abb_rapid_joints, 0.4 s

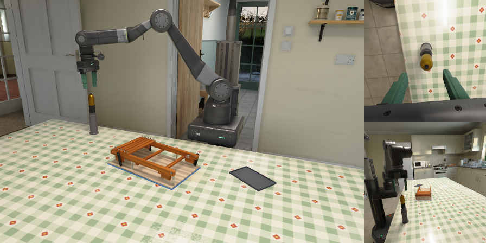R joints 61 50 46 0 84 29, 314 -604 256, 0 1 -100, 100 0 0, 60. Torso joints 432. Base. Camera 1383 274 504, -90 -32 -31, -34 94 3
MoveAbsJ [61.5,50.0,46.0,-0.1,84.2,28.7], vmax, fine, tool0;
g_MoveTo 60.2;
Set_torso [432.3];
Set_base [0.0,0.0,0.0];

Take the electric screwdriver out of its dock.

MoveAbsJ [61.3,51.2,47.8,-0.1,81.1,28.9], vmax, fine, tool0;
Set_base [0.0,-0.1,0.0];
